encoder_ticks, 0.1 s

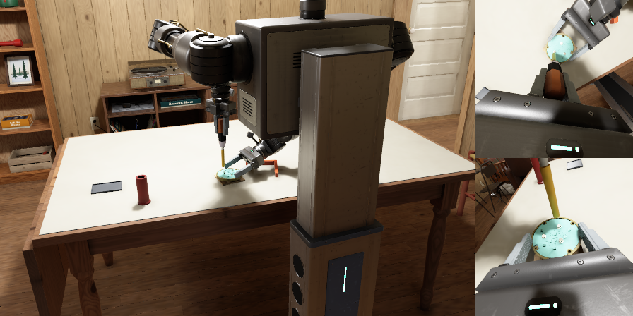R joints 54 5 -109 41 -3 45 -130, 531 70 796, -9 92 -38, 100 9 0, 91. L joints 94 10 -113 87 -69 5 -71, 539 103 961, 0 1 -100, -85 -53 -1, 29. Torso joints 832. Base. Camera -955 549 1509, 87 -29 -39, -33 -94 -3
2659,2109,813,2517,2010,2556,566,91,3116,2163,763,3039,1266,2102,1240,29,832,0,0,2048

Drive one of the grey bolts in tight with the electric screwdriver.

2658,2108,810,2516,2010,2552,564,91,3113,2123,751,3010,1246,2102,1251,0,831,0,0,2048
